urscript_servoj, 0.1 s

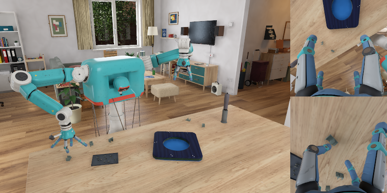R joints 16 96 -57 131 65 -54 -98, 233 -437 56, -1 0 -100, -84 54 0, 52, tips 0 -33 123, 96 0 108, 0 33 123, -96 0 108. L joints 92 74 -63 105 -70 103 -35, 420 291 403, -1 0 -100, 0 -100 0, 126, tips 0 73 123, 73 0 123, 0 -73 123, -73 0 123. Torso joints 475. Base. Camera 1311 -671 703, -77 56 -32, 59 80 -2
servoj([0.2808, 1.6792, -0.9995, 2.2793, 1.1272, -0.9436, -1.7036]) # right
rq_move(149) # right
set_thumb([0.000, -0.033, 0.123]) # right
set_index([0.096, 0.000, 0.108]) # right
set_middle([0.000, 0.033, 0.123]) # right
set_ring([-0.096, 0.000, 0.108]) # right
servoj([1.6081, 1.2842, -1.0929, 1.8410, -1.2226, 1.8016, -0.6041]) # left
rq_move(0) # left
set_thumb([0.000, 0.073, 0.123]) # left
set_index([0.073, 0.000, 0.123]) # left
set_middle([0.000, -0.073, 0.123]) # left
set_ring([-0.073, 0.000, 0.123]) # left
set_torso([0.475])
set_base([0.000, 0.000, 0.0000])

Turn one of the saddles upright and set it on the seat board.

servoj([0.3023, 1.6353, -0.9973, 2.1819, 1.1728, -0.9480, -1.7406]) # right
set_index([0.096, 0.000, 0.109]) # right
set_middle([0.000, 0.034, 0.124]) # right
set_ring([-0.096, 0.000, 0.109]) # right
servoj([1.6090, 1.2833, -1.0937, 1.8414, -1.2240, 1.8029, -0.6029]) # left
set_base([0.000, 0.000, -0.0005])
